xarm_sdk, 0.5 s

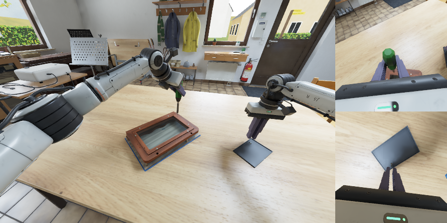R 572 -399 40, 0 1 -100, 18 98 1, 10. L 723 -64 195, 55 -45 -70, -64 -77 0, 30. Base. Camera 159 0 448, 84 0 -55, 0 -100 0
right.set_servo_cartesian([572.3, -399.2, 39.8, 179.6, 0.0, 169.5])
right.set_gripper_position(67)
left.set_servo_cartesian([722.8, -64.2, 194.9, -179.7, -45.2, -40.1])
left.set_gripper_position(197)
base.move(0.0, 0.0, 0.0)

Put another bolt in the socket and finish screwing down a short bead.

right.set_servo_cartesian([572.2, -399.0, 40.0, 180.1, 0.1, 169.5])
left.set_servo_cartesian([722.3, -63.4, 184.6, -179.8, -45.3, -40.0])
left.set_gripper_position(0)
